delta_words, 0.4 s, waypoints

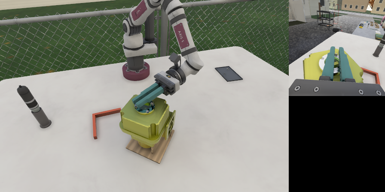R -32 337 363, -79 17 -58, -59 1 81, 10. Camera 561, -2 65 76, 100 4 0

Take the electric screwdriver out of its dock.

R left 26 up 13 away 9 tipnear 8 cw 9 tipright 9 open 46
